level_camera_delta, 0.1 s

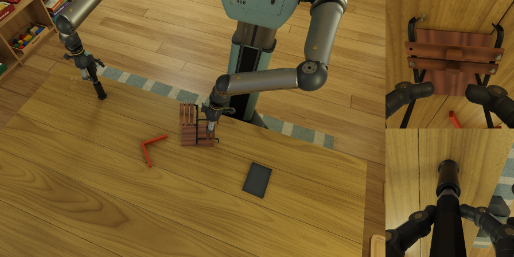R -493 986 931, 13 99 -3, 17 0 98, 21, tips 0 -22 144, 23 77 145, 0 17 145, -23 78 145. L 71 1044 684, -17 98 3, -2 2 -100, 32, tips 0 26 129, 23 -103 129, 0 -24 131, -23 -103 129. Base. Camera 1143, 0 85 53, 100 0 0

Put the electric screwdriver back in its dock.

R502505500500500500485t500521491m500472486r500501500 L500500500500500500501t500500500i500500500m500500500r500501500 B500500500
